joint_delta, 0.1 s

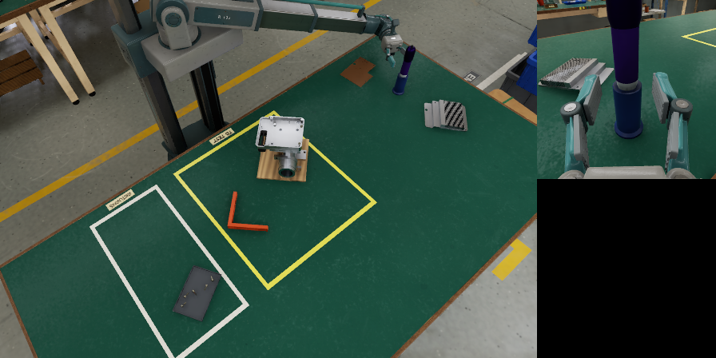R joints -64 73 203 203 -89 -94 -73, 606 636 110, 87 -50 0, -50 -87 1, 52. Torso joints 635. Base. Camera 1283 -489 1185, -45 31 -84, 62 78 -5

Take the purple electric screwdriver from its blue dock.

R521500499499494521500497 B500500500
